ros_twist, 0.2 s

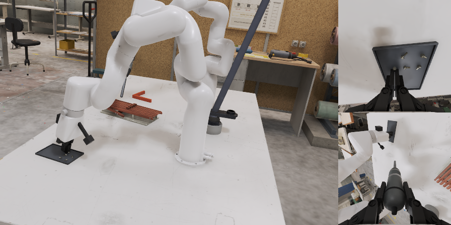R 397 128 354, -6 65 -76, 7 -76 -65, 35. L 522 467 30, 22 -6 -97, 27 96 0, 2. Camera -16 1429 593, 15 -93 -35, -97 -20 10

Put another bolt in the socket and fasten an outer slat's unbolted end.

right_twist: {linear: {x: 0.000, y: 0.000, z: 0.000}, angular: {x: 0.00, y: 0.00, z: 0.00}}
right_gripper: {position: 0.020}
left_twist: {linear: {x: -0.004, y: -0.001, z: 0.008}, angular: {x: 0.00, y: 0.00, z: 0.00}}
left_gripper: {position: 0.000}
